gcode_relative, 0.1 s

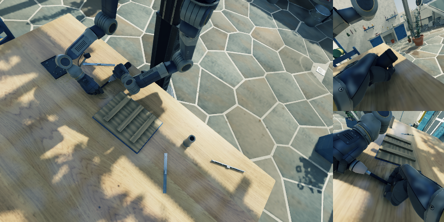R 403 -73 -3, -32 6 -95, 11 99 2, 1, tips 17 35 106, 19 58 108, 7 44 67, -10 42 60, -22 40 54. L 214 -82 -7, -33 -39 -86, 10 89 -45, 0, tips 36 -65 102, 20 -35 71, 6 -34 71, -9 -29 67, -21 -28 66. Base. Camera 665 458 907, -42 -15 -89, -63 76 17

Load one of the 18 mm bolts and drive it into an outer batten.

T1 G91 G1 X0.0 Y-0.2 Z7.8 A0.0 B0.0 C0.0 S1.0
T1 M100 (middle) 0.0 0.0 2.0
T1 M100 (ring) 0.0 -1.0 1.0
T2 G91 G1 X-3.5 Y0.8 Z2.0
